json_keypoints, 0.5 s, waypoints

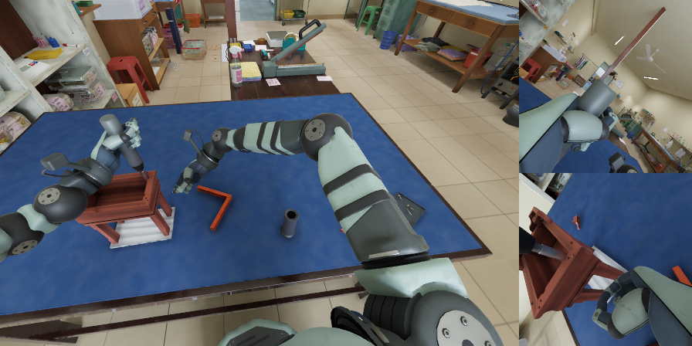R 525 55 897, -67 72 -21, 60 35 -71, 0, tips 15 34 90, 16 43 92, 6 37 56, -8 35 50. L 567 56 1088, 11 -99 11, -99 -12 -8, 0, tips 30 -55 86, 17 -30 60, 4 -30 59, -7 -26 54. Base. Head -23 48. Camera 125 -30 1359, 62 -26 -74, -38 -92 0
{"right": {"points": [605.3, -30.7, 921.5, 519.3, 51.7, 903.7, 531.3, 58.8, 889.4], "thumb": [14.8, 33.9, 90.4], "index": [16.0, 42.6, 91.7], "middle": [5.8, 37.3, 56.4], "ring": [-8.3, 35.1, 49.9]}, "left": {"points": [553.9, 174.7, 1073.9, 557.2, 55.0, 1086.8, 577.0, 57.4, 1088.5], "thumb": [30.2, -55.0, 85.6], "index": [16.7, -30.4, 59.5], "middle": [4.2, -29.8, 58.7], "ring": [-7.0, -26.3, 54.3]}, "base": [0.0, 0.0, 0.000], "head": [-0.394, 0.837]}

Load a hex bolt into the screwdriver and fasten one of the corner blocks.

{"right": {"points": [606.3, -30.9, 921.1, 520.5, 51.7, 903.4, 532.8, 58.9, 889.0], "thumb": [15.2, 36.6, 88.7], "index": [16.8, 41.3, 89.5], "middle": [5.7, 37.3, 55.7], "ring": [-8.3, 34.9, 49.3]}, "left": {"points": [555.3, 175.8, 1062.4, 558.5, 56.2, 1076.3, 578.3, 58.6, 1077.8], "thumb": [28.0, -60.8, 82.5], "index": [17.6, -36.3, 43.7], "middle": [3.9, -37.8, 44.7], "ring": [-8.7, -37.2, 43.8]}, "base": [0.3, 0.0, 0.000], "head": [-0.392, 0.837]}
